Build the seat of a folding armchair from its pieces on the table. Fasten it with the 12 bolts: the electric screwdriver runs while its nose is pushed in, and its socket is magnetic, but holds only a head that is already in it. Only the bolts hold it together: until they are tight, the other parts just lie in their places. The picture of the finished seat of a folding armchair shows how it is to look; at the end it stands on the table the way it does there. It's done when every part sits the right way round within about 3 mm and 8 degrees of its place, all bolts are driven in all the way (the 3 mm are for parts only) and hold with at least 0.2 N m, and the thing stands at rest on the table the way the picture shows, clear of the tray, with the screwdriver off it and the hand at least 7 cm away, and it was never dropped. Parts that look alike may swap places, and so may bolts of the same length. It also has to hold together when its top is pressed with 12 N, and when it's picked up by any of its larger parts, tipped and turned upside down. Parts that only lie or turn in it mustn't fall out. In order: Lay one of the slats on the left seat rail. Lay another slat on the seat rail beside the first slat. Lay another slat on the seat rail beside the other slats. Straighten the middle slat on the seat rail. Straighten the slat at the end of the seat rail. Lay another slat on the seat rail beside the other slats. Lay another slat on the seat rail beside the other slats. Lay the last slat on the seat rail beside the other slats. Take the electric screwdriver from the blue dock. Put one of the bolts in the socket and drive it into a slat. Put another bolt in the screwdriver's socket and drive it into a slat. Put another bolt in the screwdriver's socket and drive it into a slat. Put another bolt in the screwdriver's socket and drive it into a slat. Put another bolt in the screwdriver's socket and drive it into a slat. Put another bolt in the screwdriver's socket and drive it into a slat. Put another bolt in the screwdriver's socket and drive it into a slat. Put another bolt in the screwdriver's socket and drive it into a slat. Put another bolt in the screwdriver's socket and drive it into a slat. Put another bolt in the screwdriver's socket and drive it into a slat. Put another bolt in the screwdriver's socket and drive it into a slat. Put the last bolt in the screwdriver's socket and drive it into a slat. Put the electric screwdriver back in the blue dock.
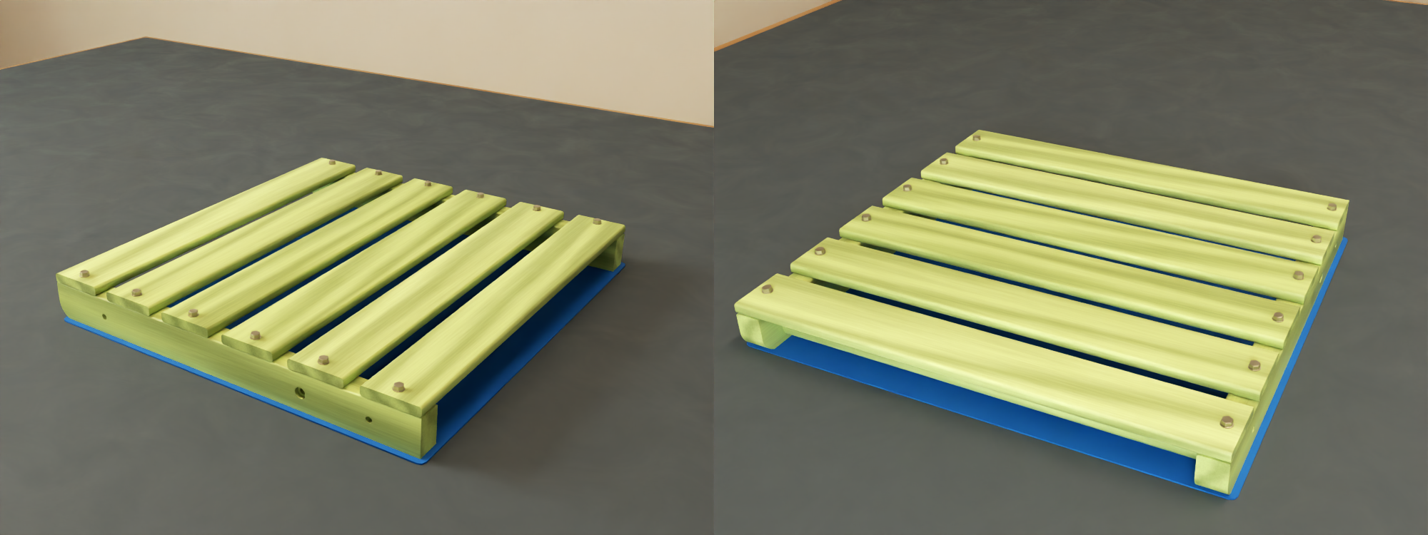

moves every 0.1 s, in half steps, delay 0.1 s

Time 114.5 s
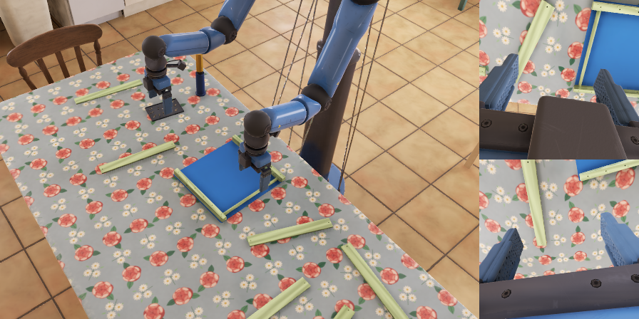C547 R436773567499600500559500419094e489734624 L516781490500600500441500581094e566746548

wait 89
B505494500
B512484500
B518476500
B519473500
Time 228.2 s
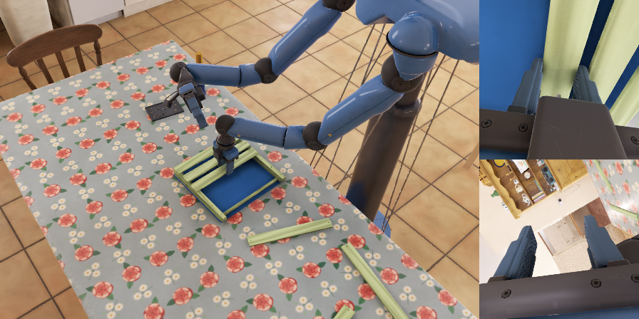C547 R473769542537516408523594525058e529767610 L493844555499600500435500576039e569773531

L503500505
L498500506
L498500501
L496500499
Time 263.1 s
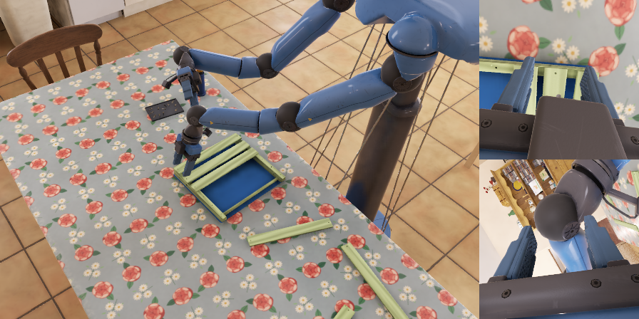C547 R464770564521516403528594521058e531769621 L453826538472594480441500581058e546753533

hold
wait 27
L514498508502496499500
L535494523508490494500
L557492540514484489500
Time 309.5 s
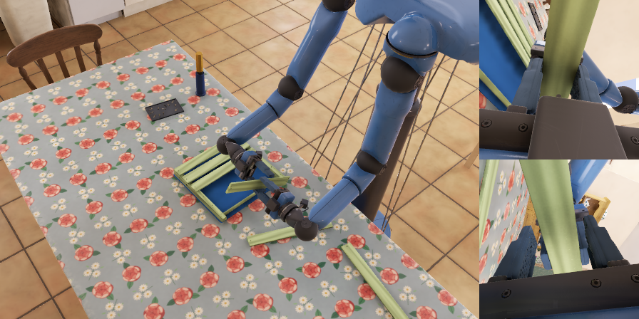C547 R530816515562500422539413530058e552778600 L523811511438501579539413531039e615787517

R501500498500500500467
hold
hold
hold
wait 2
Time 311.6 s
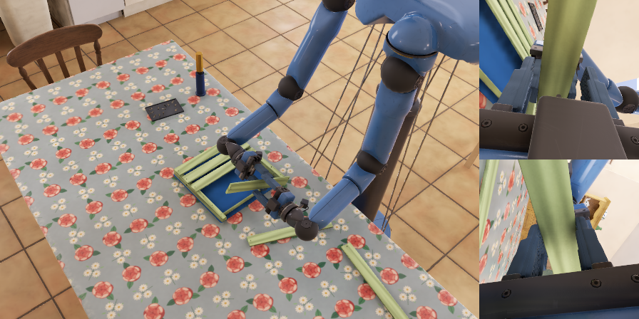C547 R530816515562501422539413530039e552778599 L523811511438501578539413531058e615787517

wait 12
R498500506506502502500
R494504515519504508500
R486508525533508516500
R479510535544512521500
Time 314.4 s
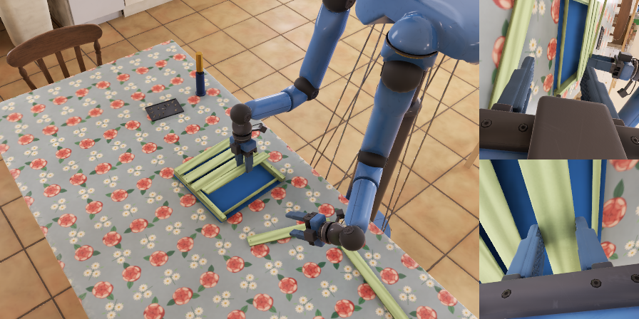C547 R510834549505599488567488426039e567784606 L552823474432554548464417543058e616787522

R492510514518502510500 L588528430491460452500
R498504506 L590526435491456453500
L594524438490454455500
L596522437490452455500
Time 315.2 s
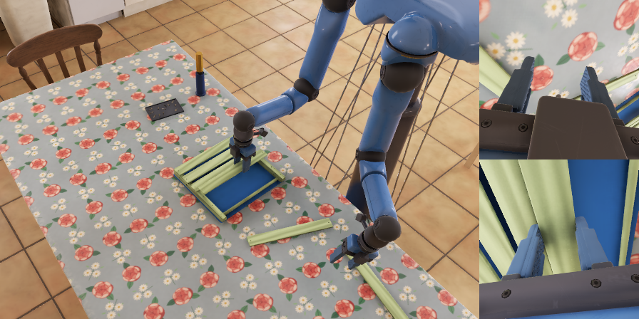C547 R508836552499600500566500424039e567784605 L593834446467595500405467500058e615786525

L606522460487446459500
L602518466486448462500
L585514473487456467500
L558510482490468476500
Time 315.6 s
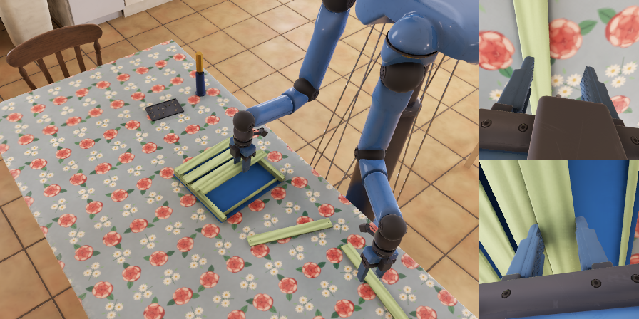C547 R508836552499600500566500424039e567784605 L615839438499599485407493464058e615786526

L533504489494482486500
hold
L502500499499498498500
L500500500
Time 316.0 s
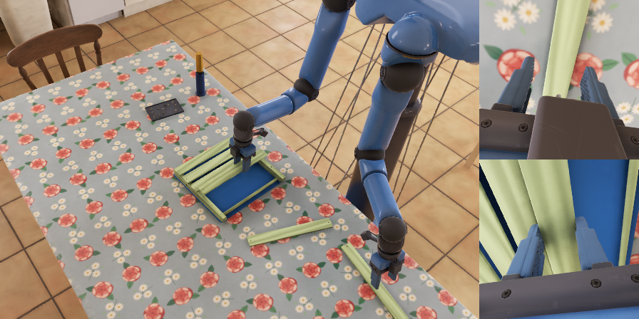C547 R508836552499600500566500424039e567784605 L621840436509598482411500453058e615786526

hold
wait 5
R500500500
R501508498
R502520499
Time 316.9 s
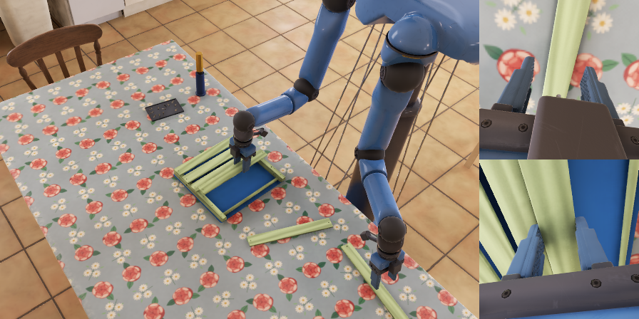C547 R508836552499600500566500424039e567784605 L621840436510598482412500453058e615786526

R502524499
R502520499500502500500
R501514498
R500512500500500500500
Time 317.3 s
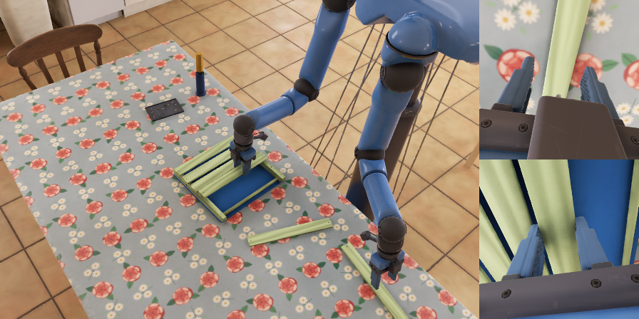C547 R509841551499600500565500424039e568784605 L621840436510598482412500453058e615786526

R500508500
R500506500
R499504502
R499504504
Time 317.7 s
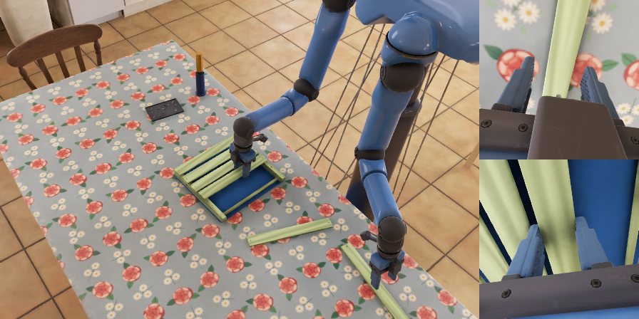C547 R509843551500600500565500424039e568784605 L621840436510598482412500453058e615786526

R498502501
R497502497
R499500496500500500500
R504500495
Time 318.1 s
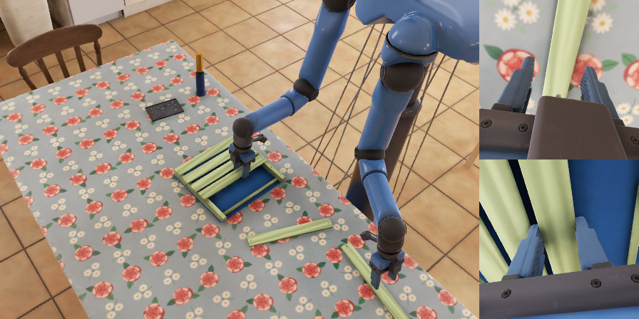C547 R508843551500600500565500424039e567784605 L621840436510598482412500453058e615786526

R504500499
R503502503
R499502504
R496502501
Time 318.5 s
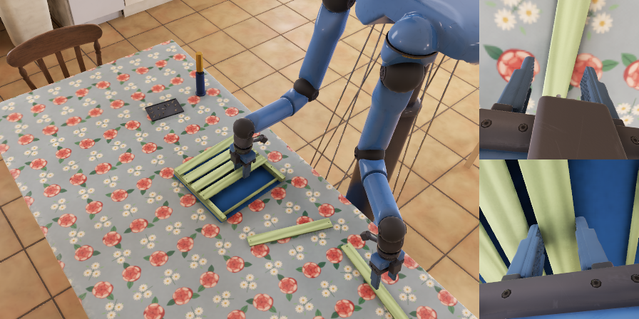C547 R509844551500600500565500424039e567784605 L621840436510598482412500453058e615786526

R496504499
R499502496
hold
R501504498
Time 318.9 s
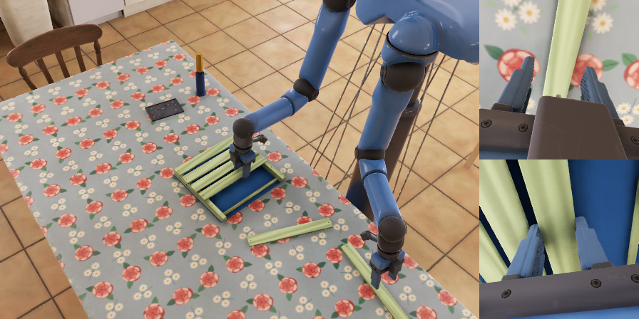C547 R509844551500600500565500424039e567784605 L621840436510598481412500453058e615786527

hold
R500504500
hold
hold
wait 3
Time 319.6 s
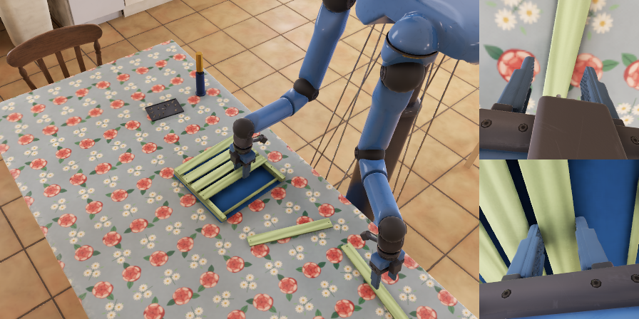C547 R509844551500600500565500424039e567784605 L621840436510598482412500453058e615786526

hold
hold
R501504498500500500514
R501504498500500500503
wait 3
R500500500
hold
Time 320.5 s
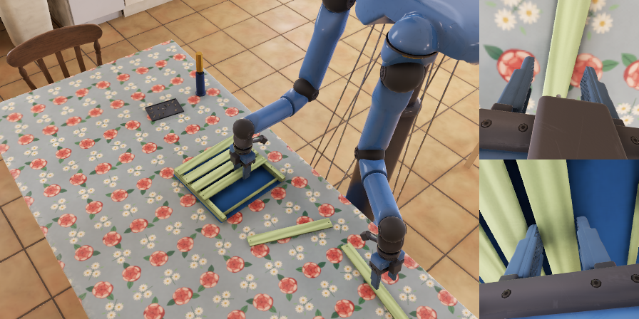C547 R509844551500600500565500424042e567784605 L621840436510598482412500453058e615786526

hold
hold
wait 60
R501496498
R502486499
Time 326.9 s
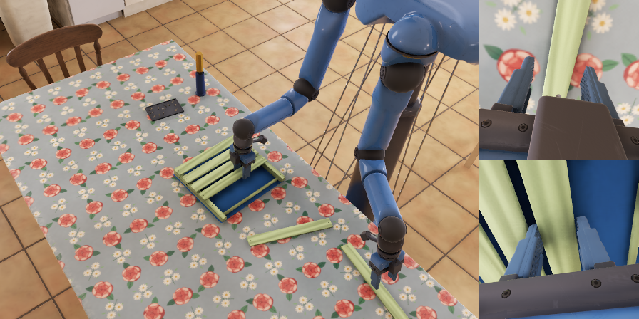C547 R509844551500600500565500424042e567784605 L621840436510598482412500453058e615786526

R502476499
R501464498500498500500
R492456491500492500516
R471458472502474499500
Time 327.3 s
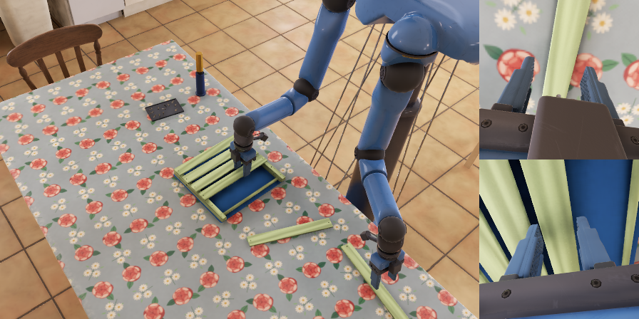C547 R509838551500600500566500425042e567783604 L621840436510598482412500453058e615786526

R450468452504456499500
R437482439505446497500
R433492436505440497500
R431498436504438499500
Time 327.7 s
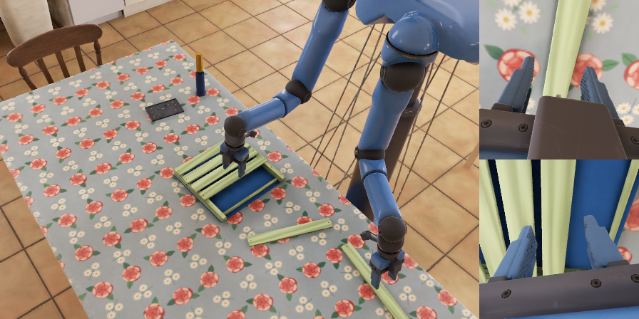C547 R497832540501600504588501452058e553775590 L621840436510598482412500453058e615786526

R435500439504440499500
R438500442504444499500
R443500447502450501500
R457500462502462501500
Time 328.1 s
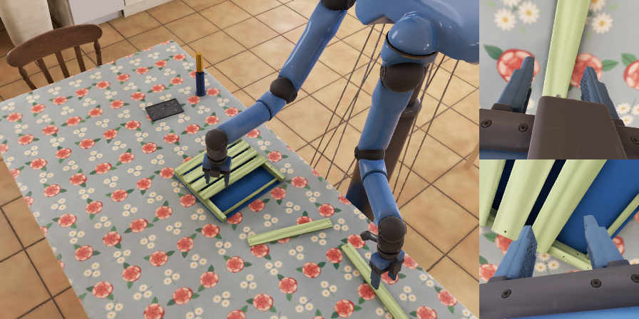C547 R483832526500600508600500495058e538759575 L621840436510598481412500453058e615786526

R472498475502474501500
R485498487
hold
hold
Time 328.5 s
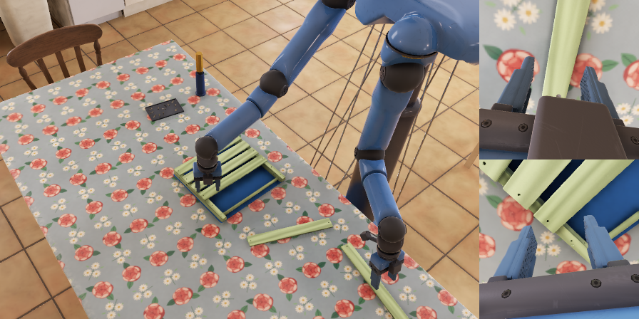C547 R478832522499600509599500511058e533750570 L621840436510598482412500453058e615786526

hold
hold
hold
hold
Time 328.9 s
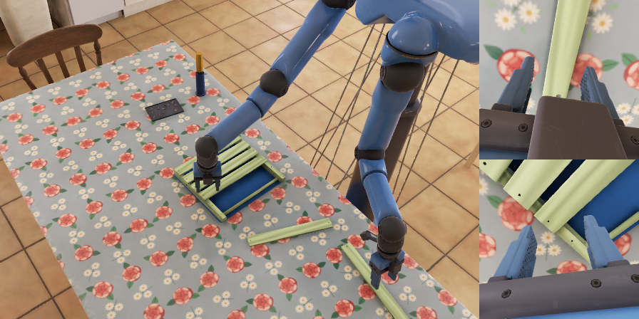C547 R478832522498600509599501510058e533751570 L621840436510598482412500453058e615786526

hold
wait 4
R500500500500498500500
hold
hold
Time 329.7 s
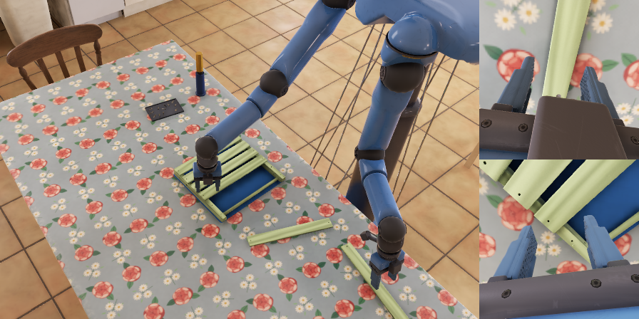C547 R478832522498600509599501511058e533751570 L621840436510598482412500453058e615786526

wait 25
L496502505504500501500
L487506515513500506500
L481514521522502511500
L482526526523502513500
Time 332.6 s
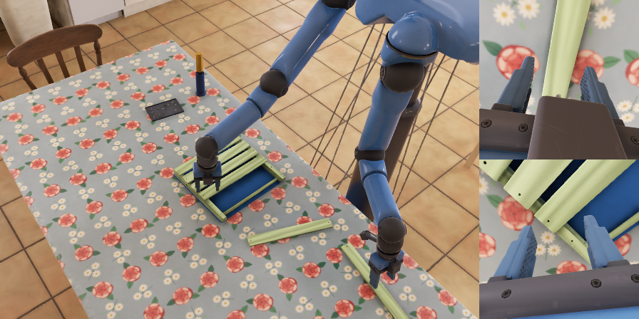C547 R478832522498600509599501511058e533751570 L619841438507599488412500453058e615787524

L485532523519500512500
L492530512511500505500
L498524506
L499518502502500501500
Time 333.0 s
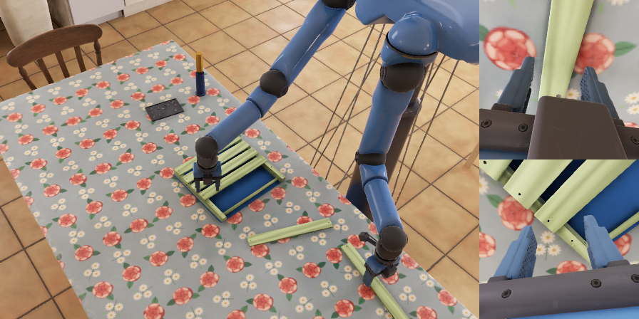C547 R478832522498600509599501511058e533751570 L616847442501600500411501454058e615787522

L499514502
L500508500
L500508500
hold
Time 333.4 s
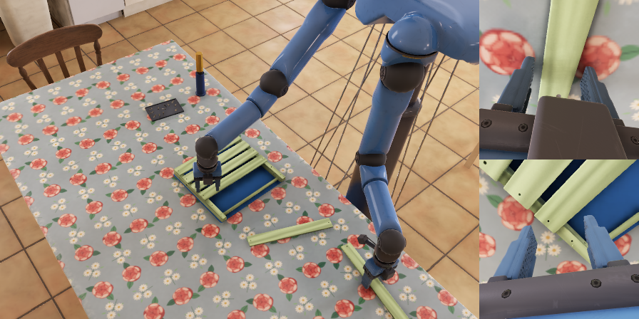C547 R478832522498600509599501511058e533751570 L616850442500600501411501454058e615787521

L500502500
L500500500498500499467
L500500500
hold
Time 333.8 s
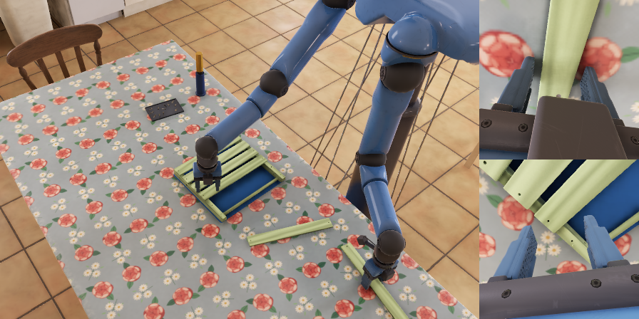C547 R478832522498600509599501511058e533751570 L616851442501600500411500454058e615787522

L500500500
hold
hold
hold
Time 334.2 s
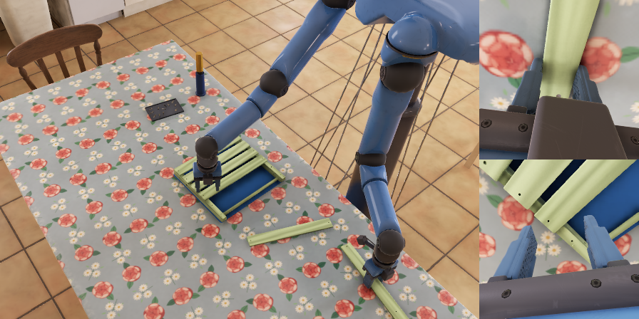C547 R478832522498600509599501511058e533751570 L616851442501600500411500454039e615787522

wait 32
R500484492493492502500 L500484500
R502464480486480504500 L501464498
R505440468477466508500 L489442501500506506500
R507418454469454512500 L471424506498514512500
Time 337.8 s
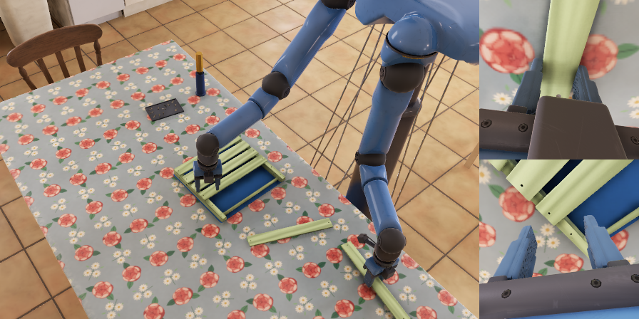C547 R478827518496600501598504522058e538758575 L616846442500600500411500455039e615787522

R511410449465448513500 L448424512496526522500
R512408445463446512500 L424436517495538532500
R510410445463446512500 L411446519495546538500
R510408445463446512500 L406450522494548540500
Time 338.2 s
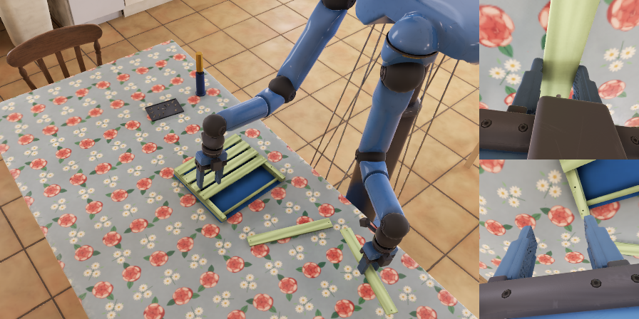C547 R480807507491596472581523554058e542764579 L603830445481598498405481476039e615787524

R512406445463446512500 L404452521494548542500
R512404445463446512500 L405454524494548542500
R513402448463446512500 L407452525492548541500
R515402450463446512500 L408452527492548541500
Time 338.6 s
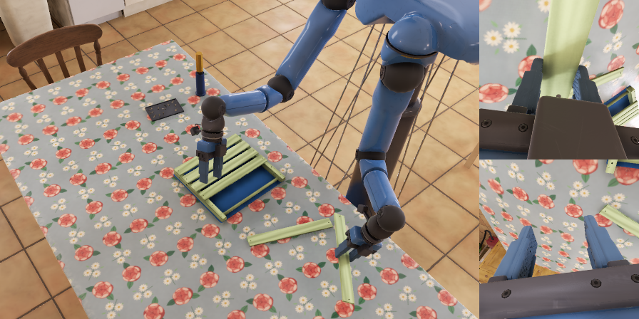C547 R483789497498586448555544571058e539762579 L585821449457590504410456507039e615787524

R515404450463446512500 L406452528494548542500
R515404448463448512500 L407454526494548542500
R517406449465448513500 L408452527494548542500
R516410453465450513500 L410448528494548542500
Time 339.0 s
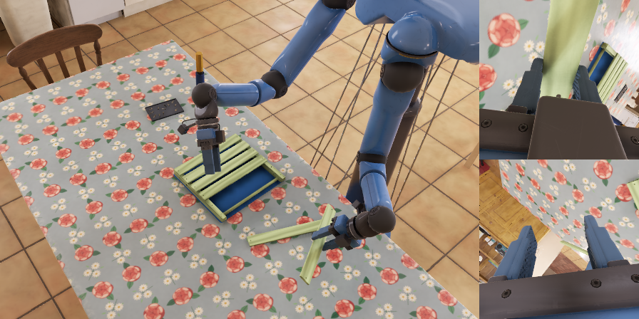C547 R486768485516569430520568571058e533755576 L565811455436574519436434539039e615787520

R515426465472460508500 L414448531494548542500
R511448478482472505500 L416450531492548541500
R507470490489486503500 L419452528492546541500
R502488499496496501500 L424454525495544538500
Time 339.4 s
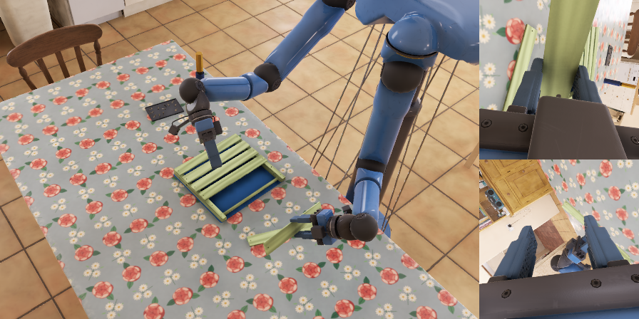C547 R489751477535555425493582557058e526743570 L543799462427552544482423562039e611786508

R500498500 L437462521495536530500
L458474515496524522500
L479486508498512512500
hold
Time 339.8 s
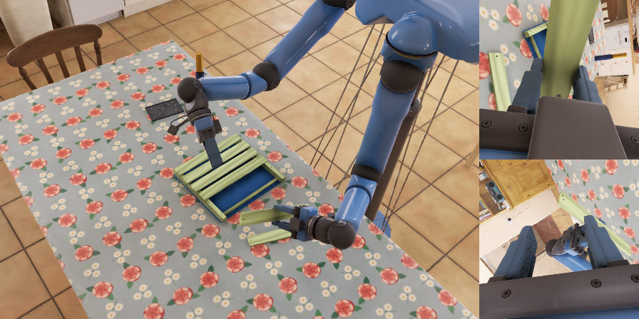C547 R489751477536555424493582556058e526743570 L532792466430540560513425565039e607785501

hold
hold
hold
hold
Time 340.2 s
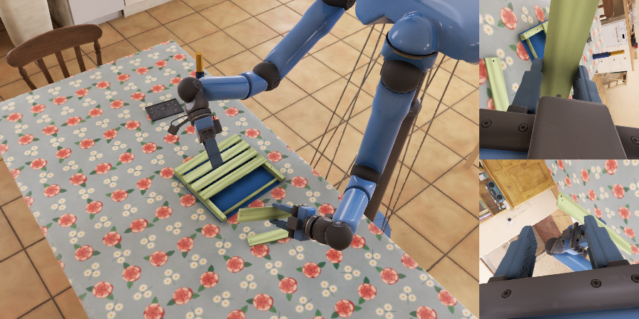C547 R489750477536555424493582556058e526743570 L531791467430539560513425565039e607785501

hold
hold
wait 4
L499502504
L492508521496496493500
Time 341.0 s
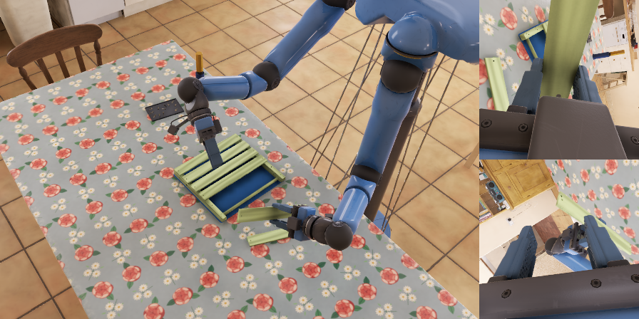C547 R489751477536555424493582556058e526743570 L531792467430539560513425565039e607785501

L486518540491492483500
L480526561487490475500
L475532576484488468500
L474536582481486465500
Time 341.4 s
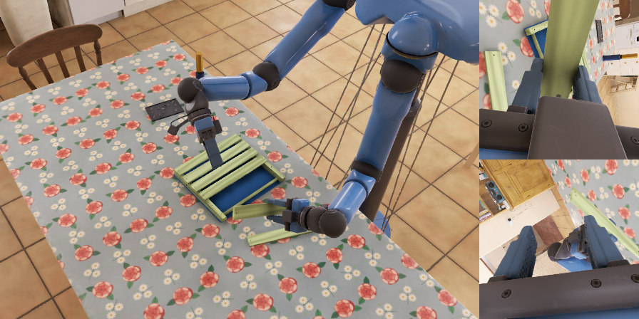C547 R489751476536555424493582556058e526743570 L528796475433551554501428570039e609786508

L474538580481486465500
L474536580483486466500
L476534581483486466500
L477534579481486465500
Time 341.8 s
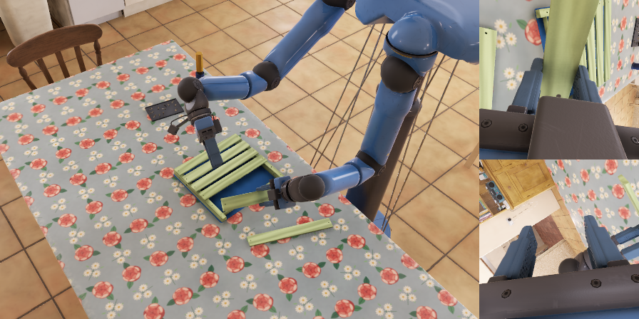C547 R489750477536555424493582556058e526743570 L522804493445574538475442577039e614787517

L477534579481488465500
L477530577483488466500
L479528577483486466500
L478528581483486466500
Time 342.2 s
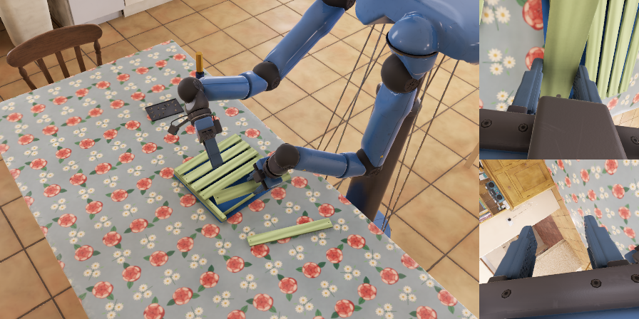C547 R489750477536555424493582556058e526743570 L517812510465591521454463581039e610787516

L477528583483486466500
L479528579482488468500
L479524569486490471500
L485518550490492478500
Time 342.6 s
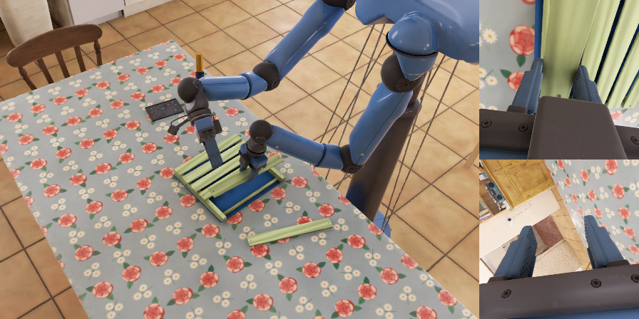C547 R489751477536555424493582556058e526743570 L512819530491600504438492578039e591784520

L491510531494494486500
L498504514
hold
hold
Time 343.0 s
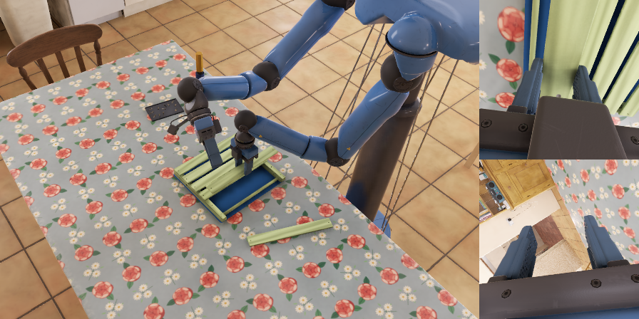C547 R489751477536555424493582556058e526743570 L510821536500600499435500576039e586782522

hold
hold
hold
hold
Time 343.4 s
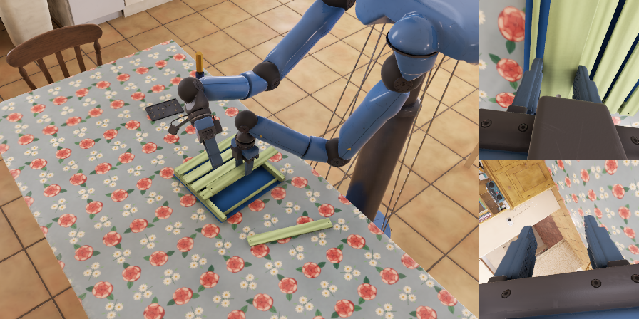C547 R489751477536555424493582556058e526743570 L510821536500600500435500576039e586782522

hold
hold
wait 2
L500510500
L500528500
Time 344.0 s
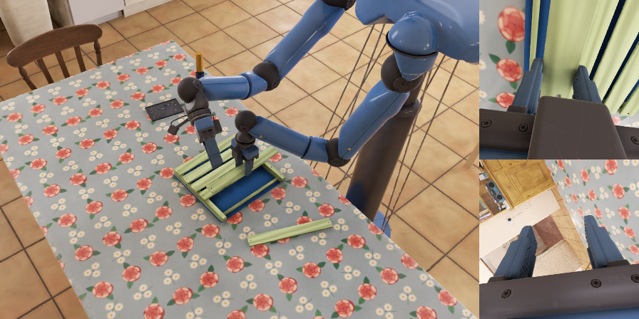C547 R489751477536555424493582556058e526743570 L510822535500600500435500576039e586782522

L502548501
L504560499
L502560501
L499550502
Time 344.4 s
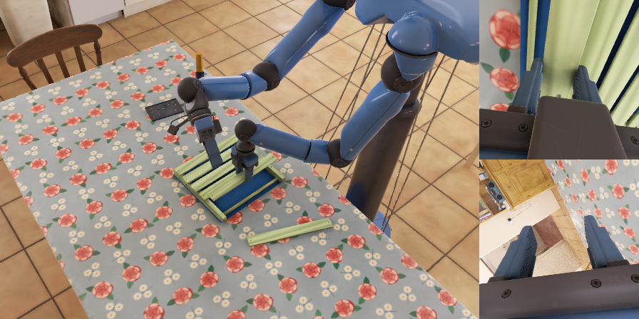C547 R489751477536555424493582556058e526743570 L510834535500600500435500576039e588783522

L499538502
L500528500
L500520500
L500514500
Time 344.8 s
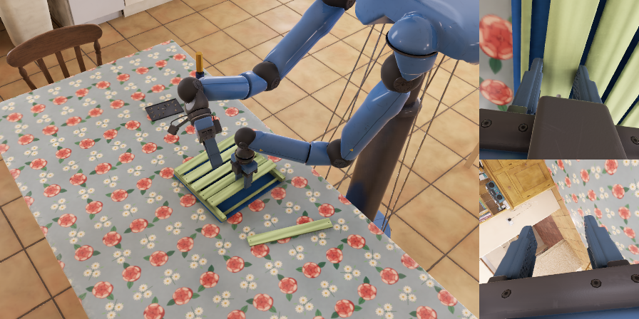C547 R489751477536555424493582556058e526743570 L510841536500600500435500576039e589783522

L500508500
L499504502
L499504502
L499504502
